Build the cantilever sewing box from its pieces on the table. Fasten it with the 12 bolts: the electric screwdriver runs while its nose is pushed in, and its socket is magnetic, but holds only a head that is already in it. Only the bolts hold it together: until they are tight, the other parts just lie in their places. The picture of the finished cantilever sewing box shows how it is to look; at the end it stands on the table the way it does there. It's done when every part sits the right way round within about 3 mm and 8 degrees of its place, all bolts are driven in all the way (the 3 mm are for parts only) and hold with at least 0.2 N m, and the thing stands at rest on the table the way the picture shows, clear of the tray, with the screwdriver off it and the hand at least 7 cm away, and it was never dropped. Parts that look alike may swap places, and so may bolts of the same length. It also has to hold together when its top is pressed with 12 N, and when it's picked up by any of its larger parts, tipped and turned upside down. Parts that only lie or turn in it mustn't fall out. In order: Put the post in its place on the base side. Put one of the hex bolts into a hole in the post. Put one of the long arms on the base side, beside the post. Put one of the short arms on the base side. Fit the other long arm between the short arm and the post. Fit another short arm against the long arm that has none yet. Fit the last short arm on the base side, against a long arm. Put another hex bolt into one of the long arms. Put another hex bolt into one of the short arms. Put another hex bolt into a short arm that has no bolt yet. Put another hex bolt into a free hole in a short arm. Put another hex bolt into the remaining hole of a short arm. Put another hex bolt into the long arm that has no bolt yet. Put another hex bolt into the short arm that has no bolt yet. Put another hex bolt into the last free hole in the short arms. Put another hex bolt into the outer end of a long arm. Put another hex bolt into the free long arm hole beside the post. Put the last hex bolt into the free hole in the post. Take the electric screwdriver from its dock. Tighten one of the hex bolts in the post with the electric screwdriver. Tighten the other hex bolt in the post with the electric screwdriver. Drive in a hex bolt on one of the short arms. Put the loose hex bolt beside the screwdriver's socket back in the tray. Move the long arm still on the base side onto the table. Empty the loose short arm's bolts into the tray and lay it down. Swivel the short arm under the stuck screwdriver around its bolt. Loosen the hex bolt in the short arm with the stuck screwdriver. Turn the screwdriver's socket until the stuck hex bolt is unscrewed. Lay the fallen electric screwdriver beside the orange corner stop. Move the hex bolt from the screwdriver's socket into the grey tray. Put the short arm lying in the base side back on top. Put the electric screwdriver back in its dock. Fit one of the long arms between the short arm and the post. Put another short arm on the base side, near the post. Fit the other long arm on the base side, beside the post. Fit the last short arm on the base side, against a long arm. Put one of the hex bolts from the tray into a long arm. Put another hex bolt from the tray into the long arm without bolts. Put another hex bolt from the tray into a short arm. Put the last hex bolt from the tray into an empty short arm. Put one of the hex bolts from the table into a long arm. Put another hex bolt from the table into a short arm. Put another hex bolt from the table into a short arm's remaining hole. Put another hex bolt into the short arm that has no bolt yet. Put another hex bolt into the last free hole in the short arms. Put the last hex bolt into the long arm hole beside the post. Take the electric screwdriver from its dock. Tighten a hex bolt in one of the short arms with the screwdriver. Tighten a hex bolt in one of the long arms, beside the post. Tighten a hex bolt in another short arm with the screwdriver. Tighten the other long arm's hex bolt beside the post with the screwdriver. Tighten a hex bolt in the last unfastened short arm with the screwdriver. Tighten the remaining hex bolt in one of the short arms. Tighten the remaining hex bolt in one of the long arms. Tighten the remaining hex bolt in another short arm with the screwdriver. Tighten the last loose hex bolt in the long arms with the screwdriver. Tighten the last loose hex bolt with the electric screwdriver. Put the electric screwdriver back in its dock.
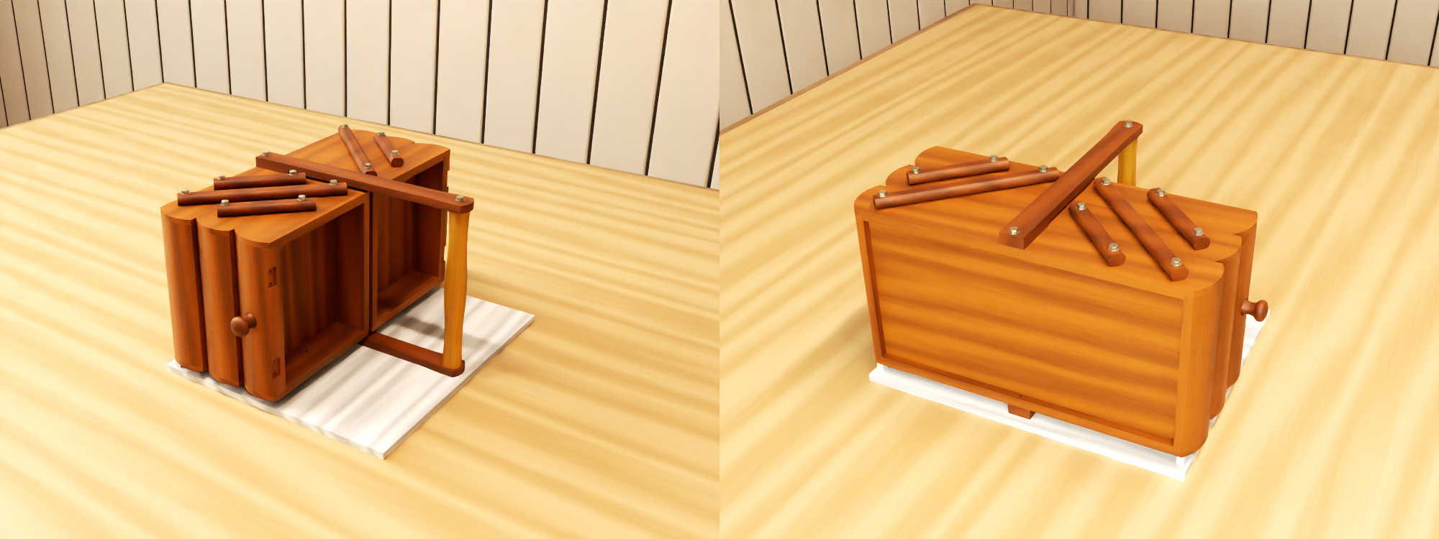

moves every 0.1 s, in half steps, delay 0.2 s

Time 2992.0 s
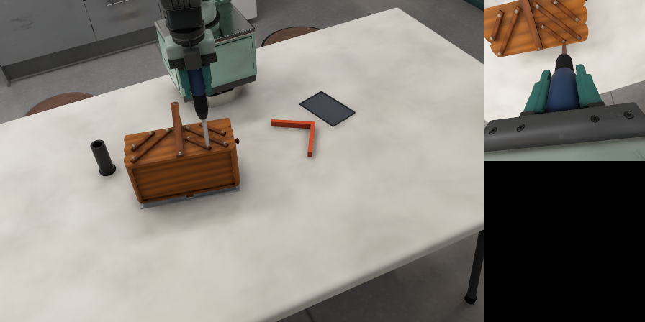C544 R465648457500600499598500518034e458553530

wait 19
R499498501
R497498506
R498498510
R500500508
R498500507
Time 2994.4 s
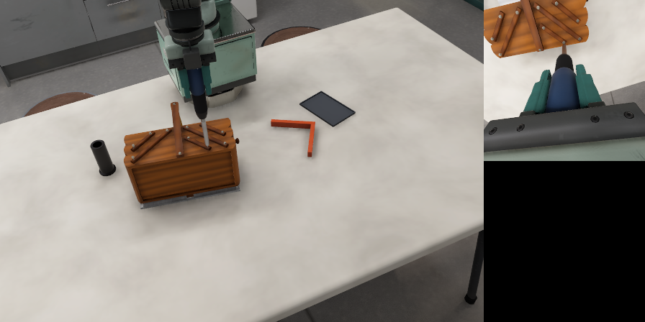C544 R464648458500600499598500517034e458552531

R498498507
hold
hold
R500500500
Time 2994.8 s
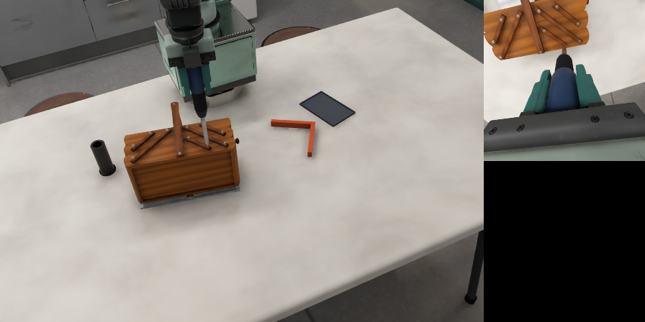C544 R464648459500600499598500518034e457552532

hold
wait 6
R500500500
hold
R500502500
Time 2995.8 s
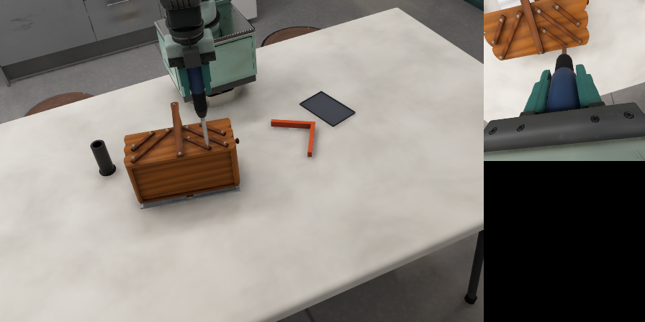C544 R464649459500600499598500518034e457552532

hold
R500500500500498500500
R500500500500484500500
R500500500500470500500
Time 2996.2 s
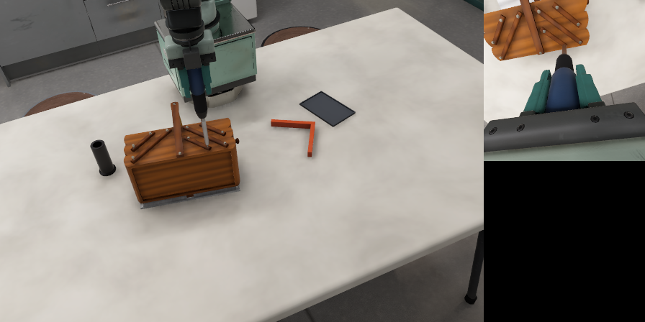C544 R464649459500600499598500518034e457552531

R500500500500464500500
R500500500500462500500
R500500500500462500500
R500500500500466500500
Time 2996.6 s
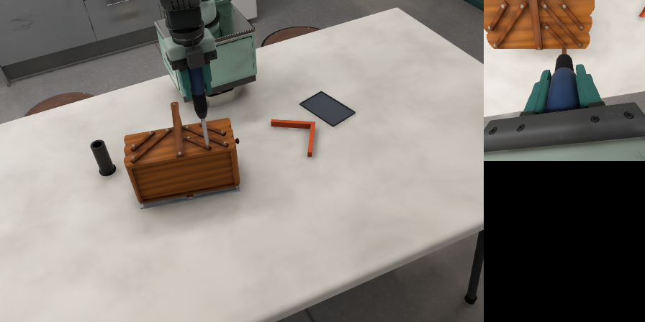C544 R464649459500600499591500542034e456552531

R500500500500494500500
R500498500500524500500
R500498500500536500500
R500498500500538500500
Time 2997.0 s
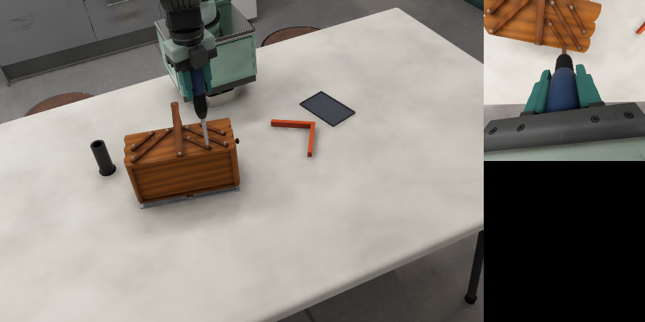C544 R464649459500600499588500547034e456552531

R500498500500540500500
R500498500500536500500
R500498500500520500500
hold
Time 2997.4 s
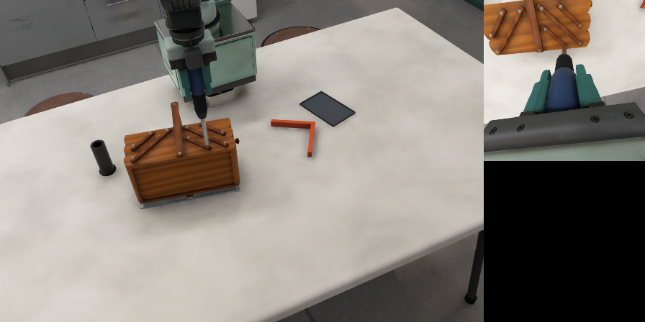C544 R464649459500600499598500521034e457552531

hold
R500498500500500500500
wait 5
R501498499
hold
hold
R500500500
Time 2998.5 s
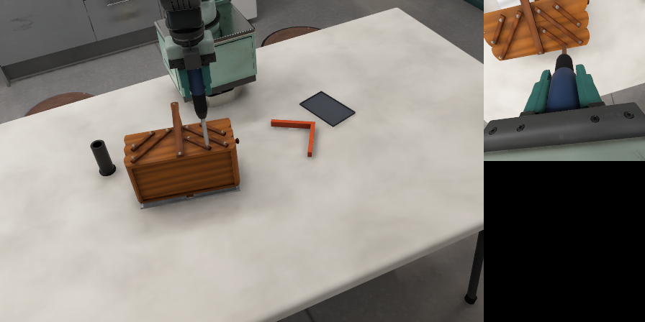C544 R464649459500600499598500518034e458552531

hold
hold
hold
hold
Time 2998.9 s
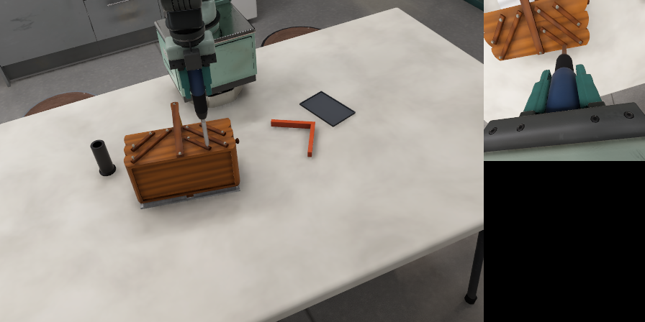C544 R464650459500600499598500518034e458552531

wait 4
R499498499
hold
hold
R500500500500500500500
R500502500
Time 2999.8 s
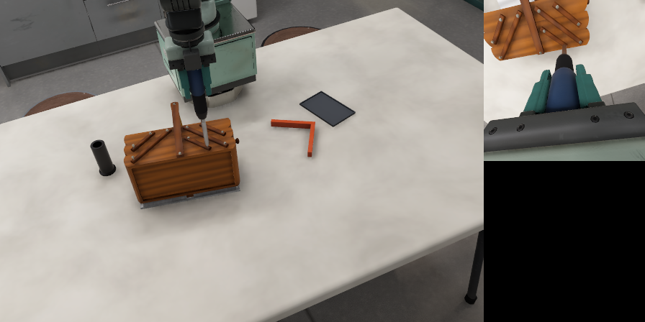C544 R464650459500600500598500518034e458552531

R500506500
R500508500
R500510500
hold
R500508500
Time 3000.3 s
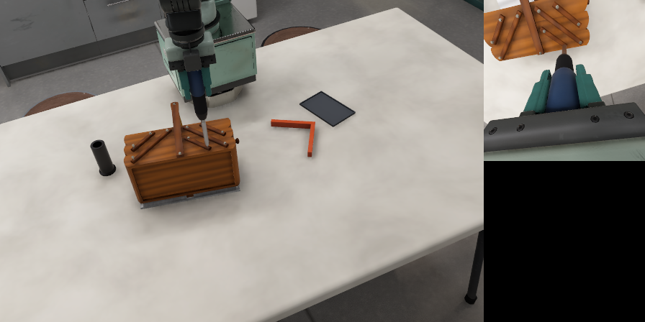C544 R464650459500600500598500518034e458552530

hold
hold
hold
R500508500
